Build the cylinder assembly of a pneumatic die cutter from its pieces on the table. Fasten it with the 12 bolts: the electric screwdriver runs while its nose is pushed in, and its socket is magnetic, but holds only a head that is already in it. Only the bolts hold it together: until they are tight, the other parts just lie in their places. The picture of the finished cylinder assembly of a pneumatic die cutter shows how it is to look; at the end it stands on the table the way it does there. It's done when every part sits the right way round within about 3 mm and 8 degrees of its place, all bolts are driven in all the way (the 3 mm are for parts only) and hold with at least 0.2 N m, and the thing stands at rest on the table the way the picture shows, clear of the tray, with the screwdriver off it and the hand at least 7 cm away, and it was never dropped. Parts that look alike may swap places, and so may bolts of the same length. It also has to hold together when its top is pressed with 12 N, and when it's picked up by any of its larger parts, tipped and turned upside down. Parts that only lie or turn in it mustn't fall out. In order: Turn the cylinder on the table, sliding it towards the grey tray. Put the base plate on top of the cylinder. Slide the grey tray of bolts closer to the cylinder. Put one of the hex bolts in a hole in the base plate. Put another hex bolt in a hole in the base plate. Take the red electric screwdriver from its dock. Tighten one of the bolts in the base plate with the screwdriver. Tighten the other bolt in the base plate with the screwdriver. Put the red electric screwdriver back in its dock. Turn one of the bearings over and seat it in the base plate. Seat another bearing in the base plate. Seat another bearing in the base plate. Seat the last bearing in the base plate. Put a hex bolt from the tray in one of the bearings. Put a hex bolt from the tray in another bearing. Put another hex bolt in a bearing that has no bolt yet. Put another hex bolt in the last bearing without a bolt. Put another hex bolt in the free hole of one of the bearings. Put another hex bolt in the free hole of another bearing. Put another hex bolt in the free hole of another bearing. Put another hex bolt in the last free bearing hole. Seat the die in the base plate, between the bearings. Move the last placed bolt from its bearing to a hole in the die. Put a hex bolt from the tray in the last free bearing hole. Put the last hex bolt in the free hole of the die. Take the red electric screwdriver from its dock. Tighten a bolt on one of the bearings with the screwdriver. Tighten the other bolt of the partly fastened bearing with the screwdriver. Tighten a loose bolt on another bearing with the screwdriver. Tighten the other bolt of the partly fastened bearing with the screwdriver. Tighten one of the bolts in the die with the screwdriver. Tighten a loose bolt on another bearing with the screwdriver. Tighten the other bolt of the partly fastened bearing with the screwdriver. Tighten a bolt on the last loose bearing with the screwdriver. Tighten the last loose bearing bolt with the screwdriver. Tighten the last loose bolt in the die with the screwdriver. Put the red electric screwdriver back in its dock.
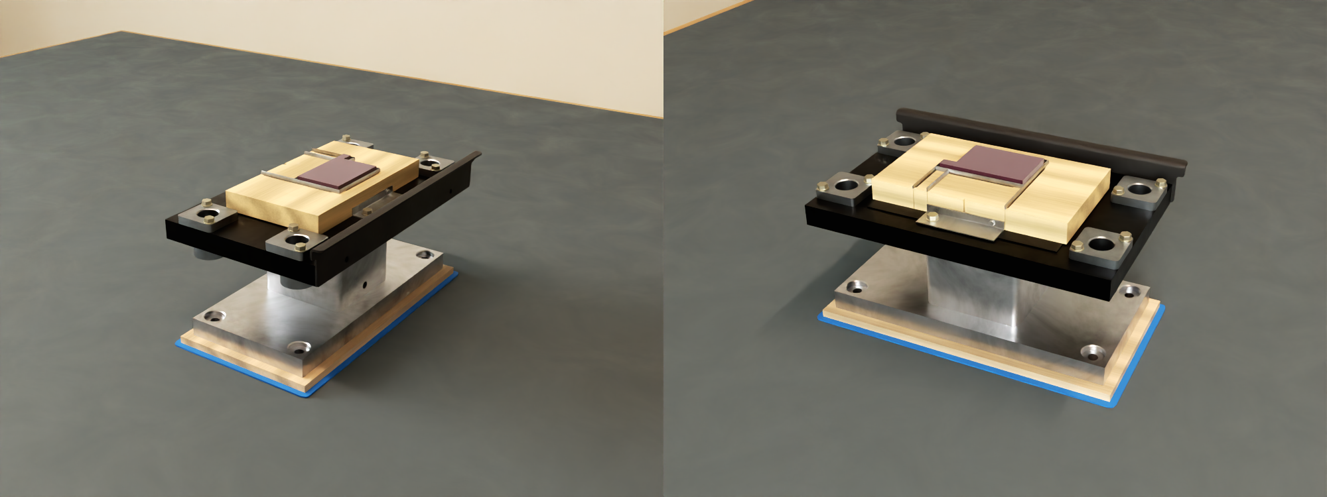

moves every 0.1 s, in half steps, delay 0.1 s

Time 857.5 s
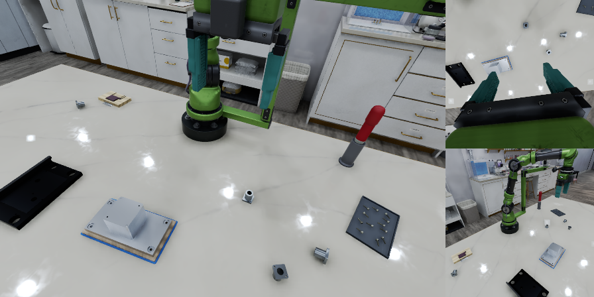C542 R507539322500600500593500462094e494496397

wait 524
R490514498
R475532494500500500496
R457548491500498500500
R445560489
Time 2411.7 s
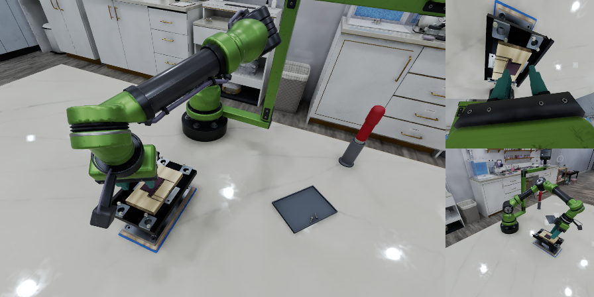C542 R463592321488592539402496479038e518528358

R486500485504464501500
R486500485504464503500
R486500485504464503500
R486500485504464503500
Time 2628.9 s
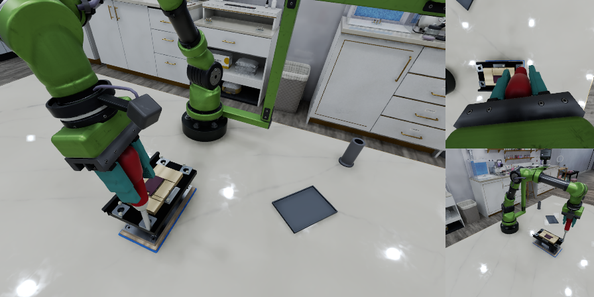C542 R473571302524597495479500402038e469506381

hold
R500512500
hold
hold
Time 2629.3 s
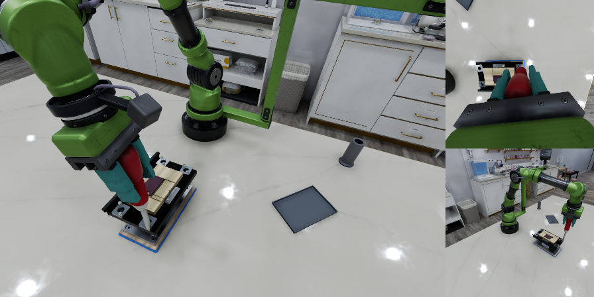C542 R473571302524597495479500402038e469505382

hold
hold
hold
Re553492487
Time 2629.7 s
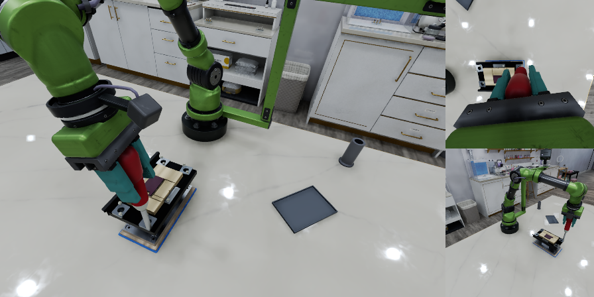C542 R473571302524597495479500402038e469505382

hold
hold
hold
hold
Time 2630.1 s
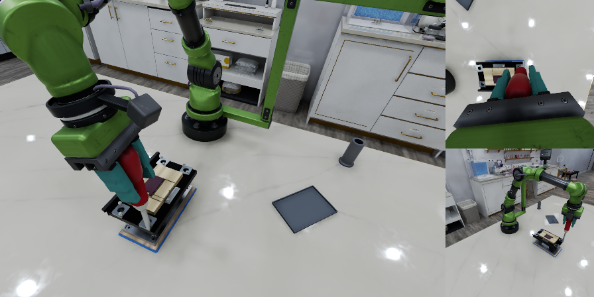C542 R473571302524597495479500402038e476504380

hold
hold
R500504500
R500486500
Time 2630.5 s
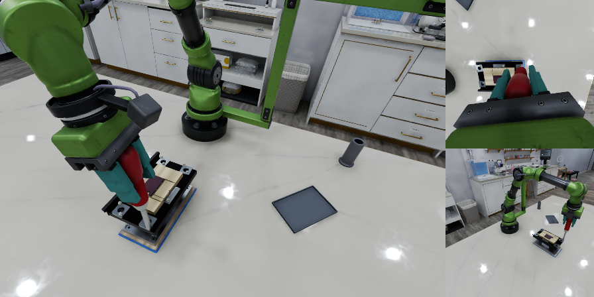C542 R473571302524597495479500402038e476504380

R499472506
R490472521
R485478530500500502500
R487490528
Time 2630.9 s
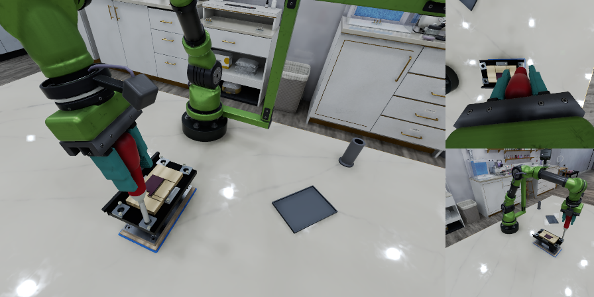C542 R472566305524597495479500402038e476503382

R491498517
R495502507502500500500
R498504502
hold
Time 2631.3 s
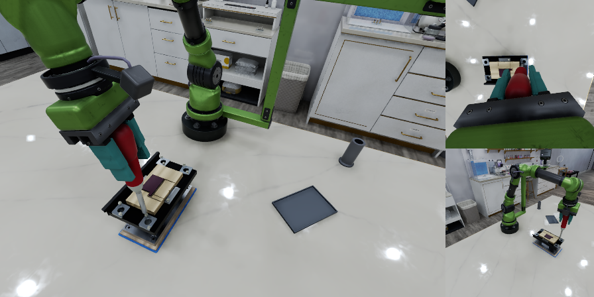C542 R470566308524597495479500402038e477501385

hold
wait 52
R500502500
R500508500
R500510500
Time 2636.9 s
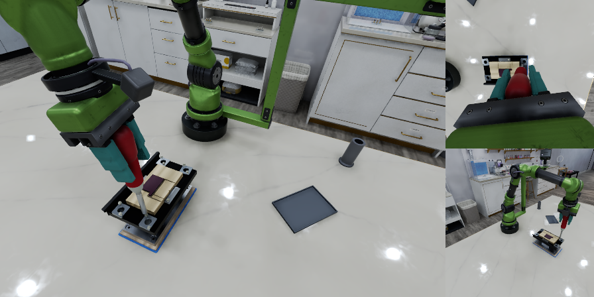C542 R470567308524597496479501402038e477502385

R500512500
R500512500
R500512500
R500510500
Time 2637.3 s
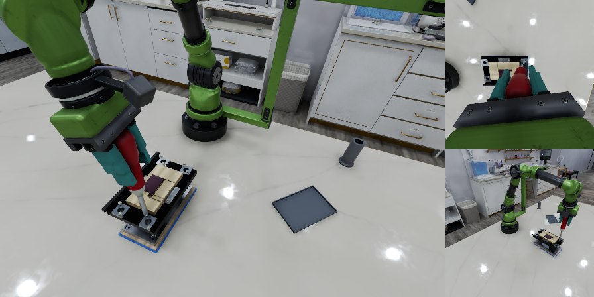C542 R470569308524597496479501402038e476502385

hold
R502510500
hold
hold
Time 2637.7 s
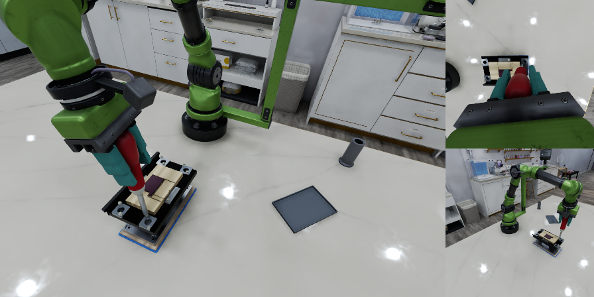C542 R470569308524597496479502402038e476502385

hold
R498510500
hold
R498510500
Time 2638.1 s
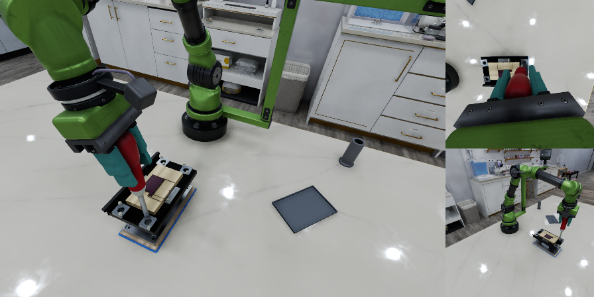C542 R470570308524597495479501402038e476502385

hold
R500510500
R500510500
hold
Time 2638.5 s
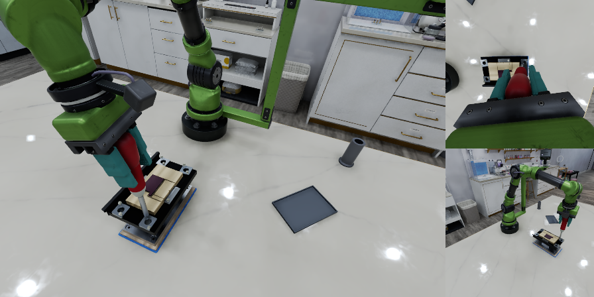C542 R470570308524597496479501402038e476502385

hold
hold
hold
hold
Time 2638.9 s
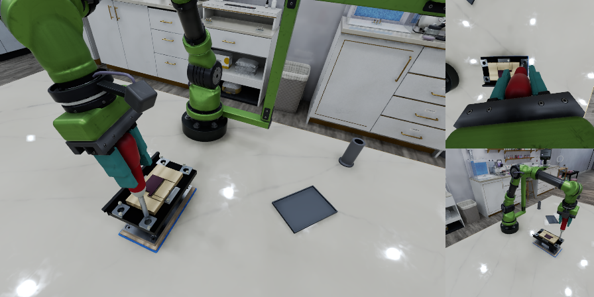C542 R471570308524597496479501402038e476502385

Re513500496
hold
hold
R500510500
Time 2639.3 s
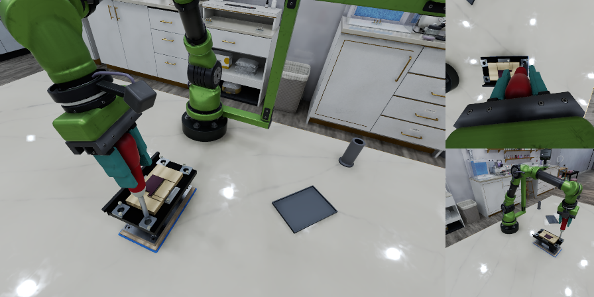C542 R471570308524597496479501402038e478502384

R502510500
hold
R502510502
hold
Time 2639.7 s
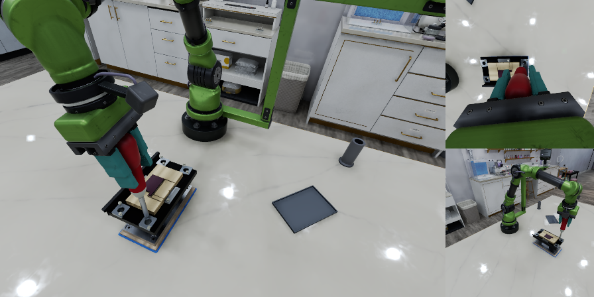C542 R471570308523597496479501402038e478502384

R497510504
R495510503
R496510501
R496512499
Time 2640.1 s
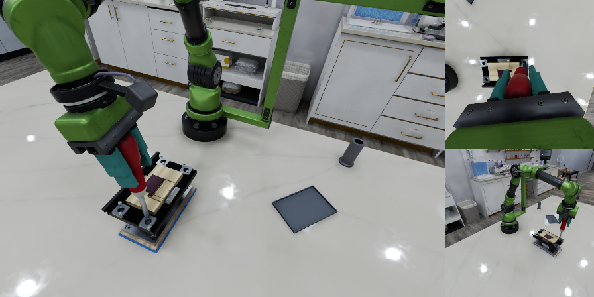C542 R470570308524597495479500402038e478501385

R496512497
R497512495
R501510496
R502510498
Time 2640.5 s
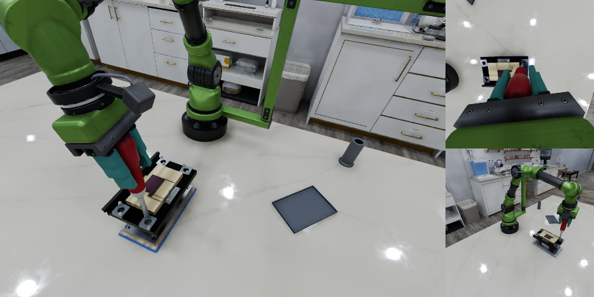C542 R470571308524597496479501402038e478502384

R504510501
hold
R500510500
R498510502
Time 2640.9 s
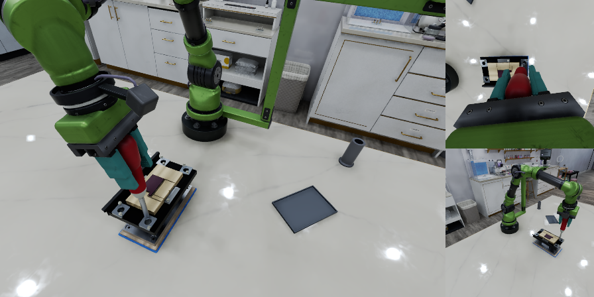C542 R471571308523597496479501402038e478502384

R498512502
hold
hold
R500510500
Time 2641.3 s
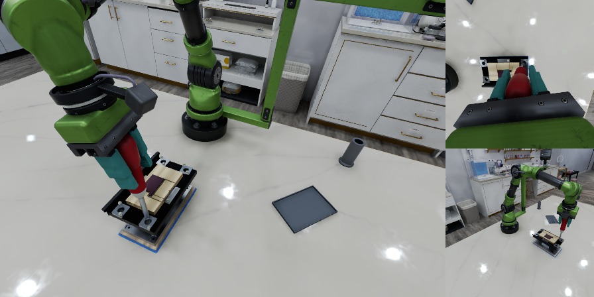C542 R470571308524597496479501402038e478502384

hold
hold
R498510500
hold
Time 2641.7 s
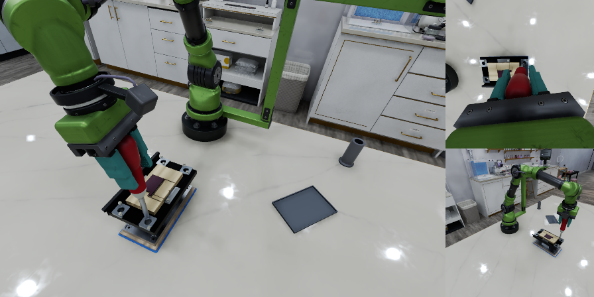C542 R471571308524597496479501402038e478502384

hold
hold
Re515500496
hold
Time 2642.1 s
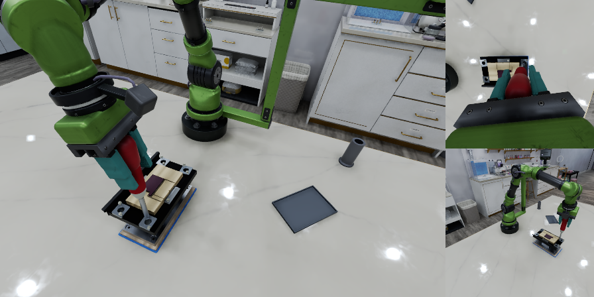C542 R470571308524597496479501402038e478502384

hold
hold
hold
R500510500
R500512500
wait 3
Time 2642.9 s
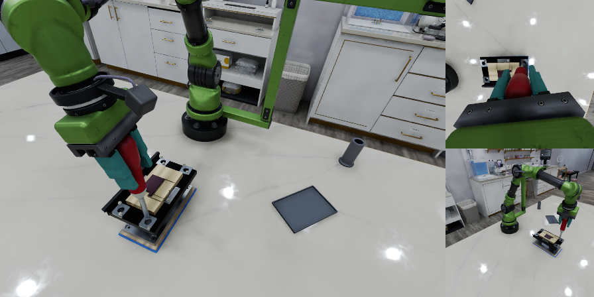C542 R470571308524597496479501402038e480502383

R500510500
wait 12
R498508500
R500492502
R498472502
R477464502
R455462500
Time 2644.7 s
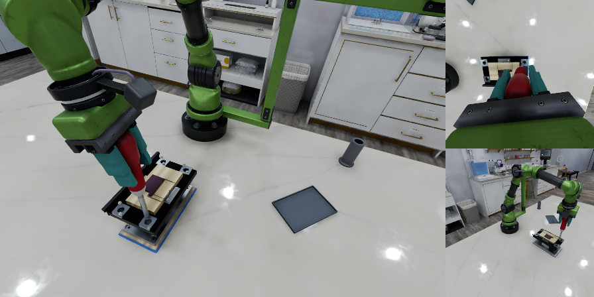C542 R470569308524597495479501402038e480501384

R443478500
R445492499
R457502501
R475506502
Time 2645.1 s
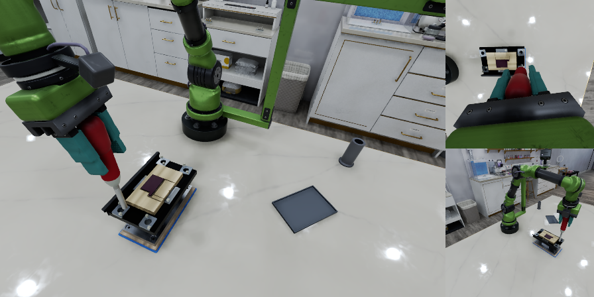C542 R459564308524597496479501402038e476503382

R488506500
R496504497
R500502498
R502502500
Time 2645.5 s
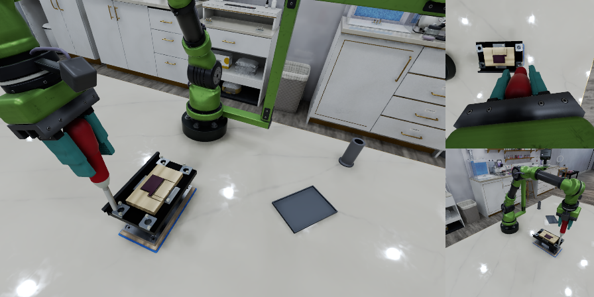C542 R456565308524597496479501402038e475504381

hold
hold
hold
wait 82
R504502499
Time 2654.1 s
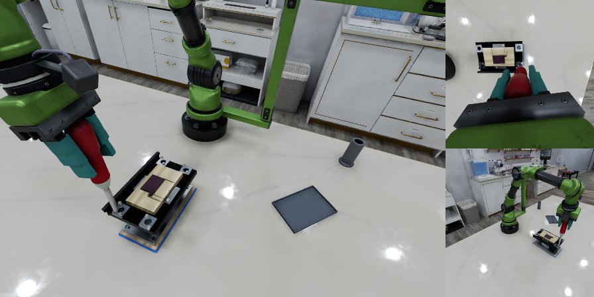C542 R456565308524597496479501402038e475504381

R507508497
R507508497
R504504499
R502502498
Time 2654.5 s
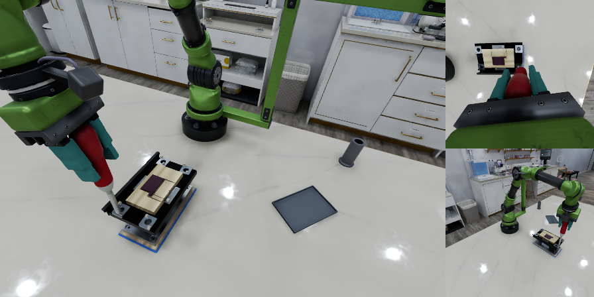C542 R457567307524597496479501402038e475504381

hold
R500500500
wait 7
R500500500
R500506500
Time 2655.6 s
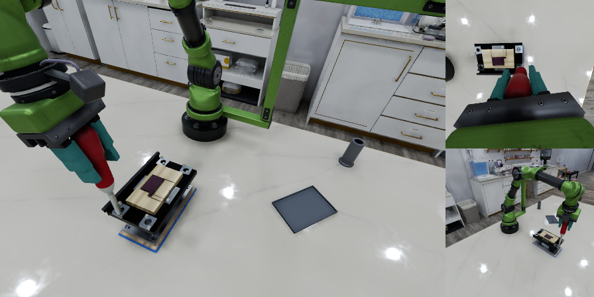C542 R458567307524597496479501402038e475504381

R500512500
R500512500
R500514500
hold
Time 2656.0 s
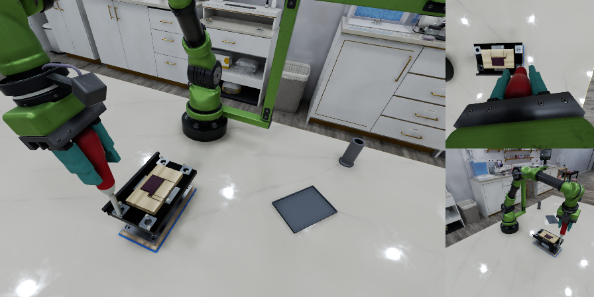C542 R458569307524597496479501402038e475504381

hold
R500508500
R500510502
hold
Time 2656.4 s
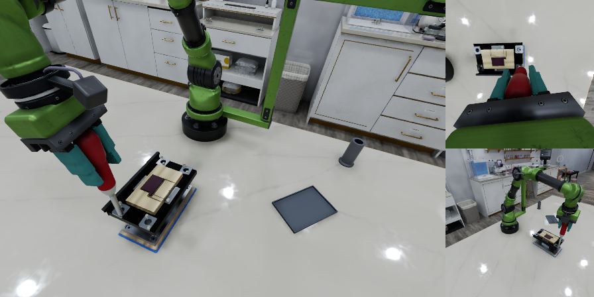C542 R458569307524597496479501402038e475504381

R500510500
hold
hold
R500510500
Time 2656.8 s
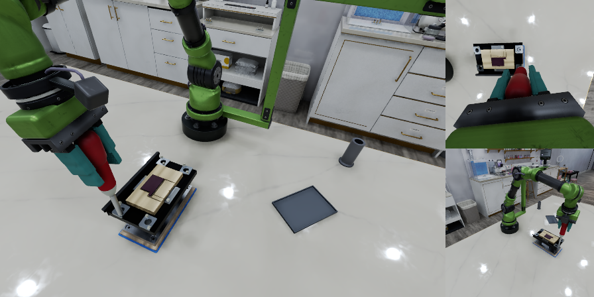C542 R458570308524597496479501402038e475504381

R500512500
hold
hold
hold
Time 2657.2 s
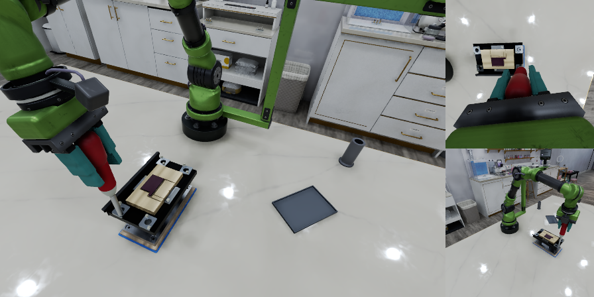C542 R458570308524597496479501402038e475504381

hold
hold
hold
hold
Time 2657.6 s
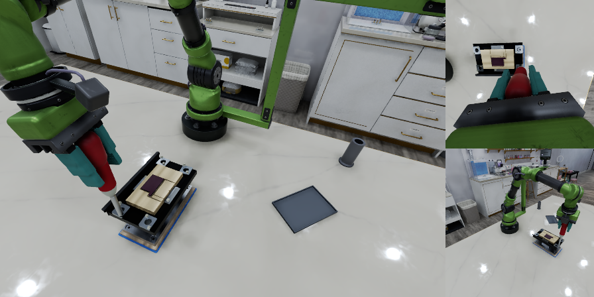C542 R458570308524597496479501402038e475504381

hold
Re509502493
hold
R500510500
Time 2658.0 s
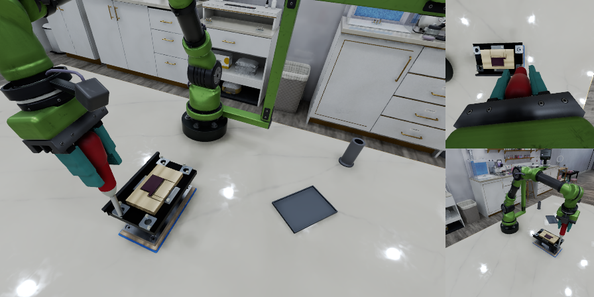C542 R458570308524597496479501402038e476504380

hold
hold
R500510500
R500512500
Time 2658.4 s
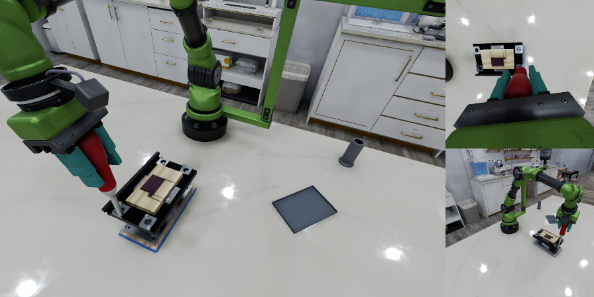C542 R458570308524597496479501402038e476504380

hold
hold
hold
hold
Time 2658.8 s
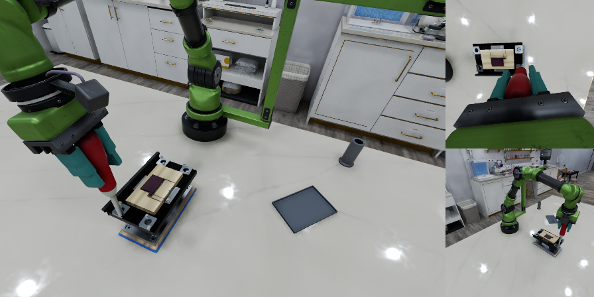C542 R458570308524597496479501402038e476504380

R500512500
hold
hold
hold
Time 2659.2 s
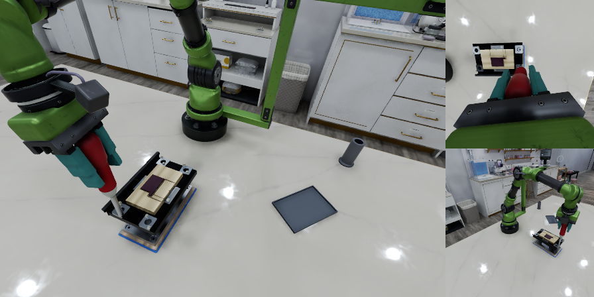C542 R458571308524597496479501402038e476504380

hold
hold
hold
hold
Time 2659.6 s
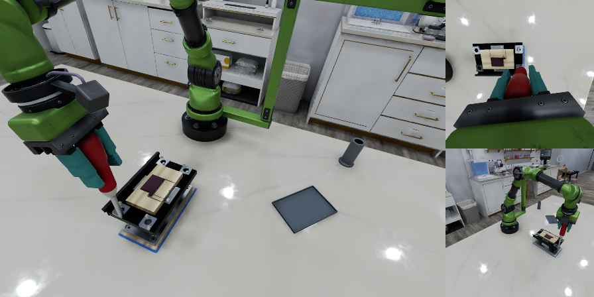C542 R458571308524597496479501402038e476504380

R500512500
hold
hold
hold
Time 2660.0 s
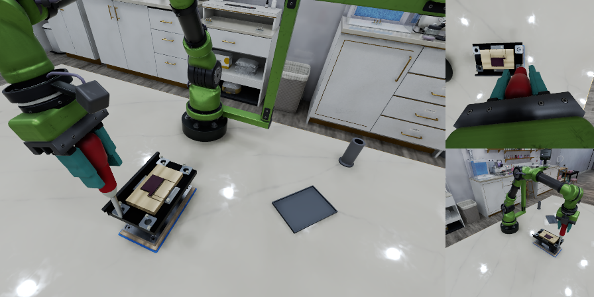C542 R458571308524597496479501402038e476504380

hold
hold
hold
hold
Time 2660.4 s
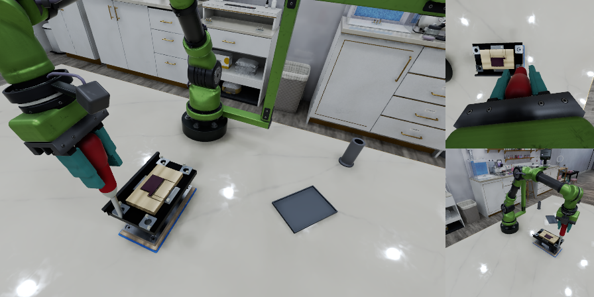C542 R458571308524597496479501402038e476504380

R500512500
hold
hold
hold
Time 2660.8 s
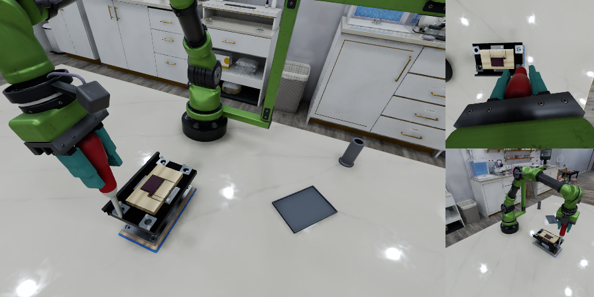C542 R458571308524597495479501402038e476504380

R500510500
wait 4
Re507502495
hold
hold
hold
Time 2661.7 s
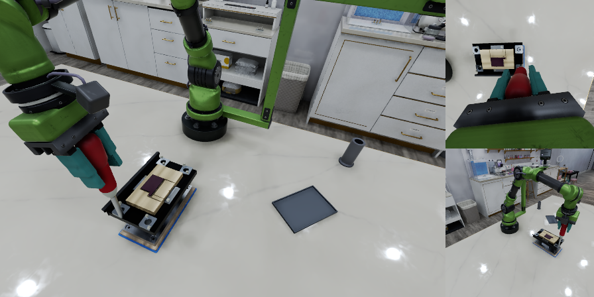C542 R458571308524597495479501402038e477504380

hold
hold
hold
hold
R500494500
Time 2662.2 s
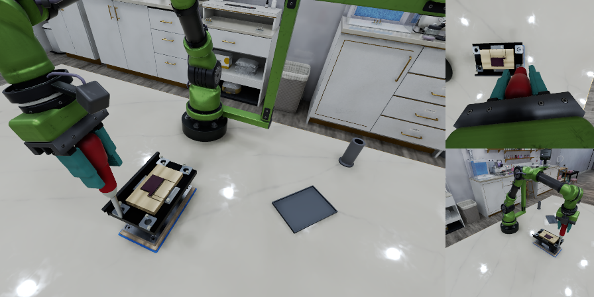C542 R458571308524597495479501402038e477504380

R502476500
R496472513
R487474528
R483488530
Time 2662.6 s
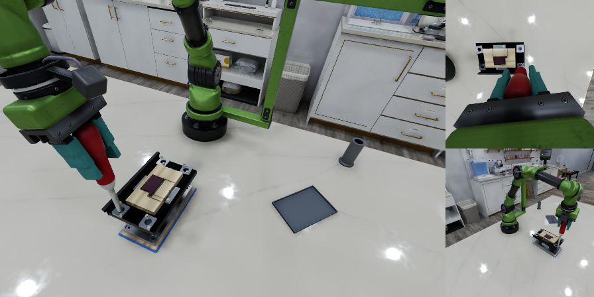C542 R457567310523597495479501402038e478503381

R488496520
R494502511
hold
R500502502
